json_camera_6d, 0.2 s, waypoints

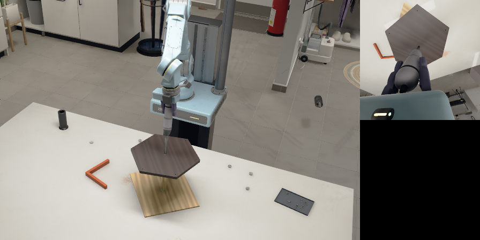R -28 -30 1651, 6 85 53, 87 22 -45, 34. Base. Camera 1266, 6 -83 -56
{"arm": {"position": [-0.028, -0.030, 1.651], "rotation": [0.495, -0.485, 0.721, 0.867, 0.222, -0.446], "gripper": 0.034}, "base": [0.000, 0.000, 0.000]}

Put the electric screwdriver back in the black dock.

{"arm": {"position": [-0.026, -0.036, 1.666], "rotation": [0.490, -0.419, 0.765, 0.871, 0.197, -0.450], "gripper": 0.000}, "base": [0.000, 0.001, 0.000]}
